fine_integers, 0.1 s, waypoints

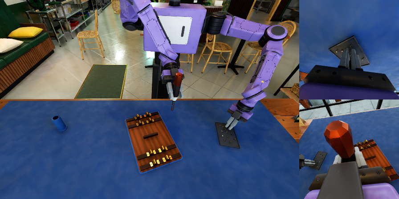R 512 29 232, 84 22 -50, 26 -97 0, 36. L 494 349 28, 17 -19 -97, 73 68 0, 9. Base. Camera 989 -58 634, -74 -5 -68, -9 100 2
51222,2871,23218,-25900,-3420,-14980,3600,49359,34860,2823,11590,26592,-1553,916,0,0,0

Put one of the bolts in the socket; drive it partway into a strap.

51228,2818,23234,-25897,-3328,-15022,2607,49413,34942,2208,11597,26591,-1545,958,0,0,0
